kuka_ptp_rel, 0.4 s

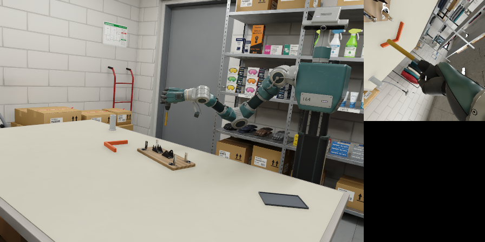R joints -11 39 34 111 -19 -60 -37, 377 -672 270, -18 -98 -9, 98 -17 -9, 0, tips 35 65 102, 20 39 66, 5 38 66, -10 35 60, -23 34 57. Torso joints 701. Base. Camera 1492 290 420, -79 -58 -18, -60 79 9

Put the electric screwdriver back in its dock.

PTP_REL {A1 -0.02, A2 -0.01, A3 0.01, A4 0.07, A5 -0.01, A6 -0.04, A7 -0.01}
GRIP(0.4)
SET_base({forward -10.4, left -68.2, turn_left 0.09})
